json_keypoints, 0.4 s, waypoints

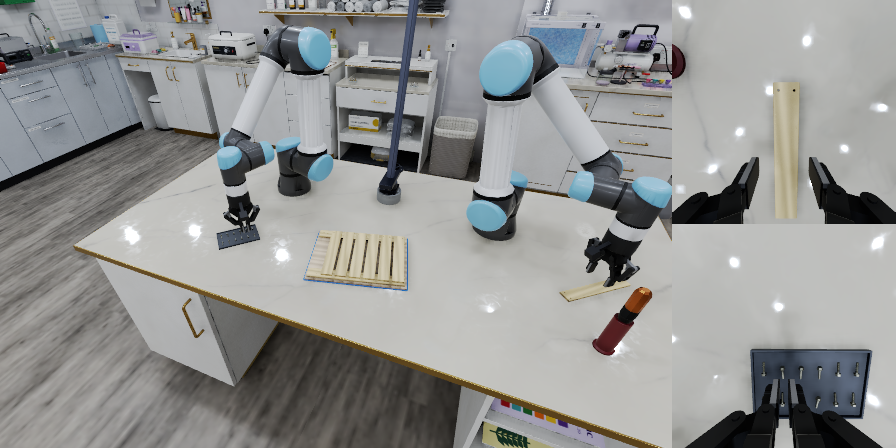R 435 -418 50, 0 0 -100, 70 -72 0, 9. L 287 702 77, 1 0 -100, -79 -61 0, 53. Camera 1223 292 805, -73 -32 -60, -39 92 -3
{"right": {"points": [434.8, -417.9, 170.4, 424.8, -407.5, 50.4, 444.8, -428.2, 50.4]}, "left": {"points": [286.2, 702.0, 197.1, 258.2, 679.6, 77.0, 315.8, 724.0, 77.3]}}

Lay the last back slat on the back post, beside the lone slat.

{"right": {"points": [434.8, -417.9, 170.4, 424.6, -407.3, 50.5, 445.1, -428.4, 50.4]}, "left": {"points": [282.5, 700.0, 147.6, 256.2, 679.9, 27.3, 310.1, 721.4, 27.8]}}
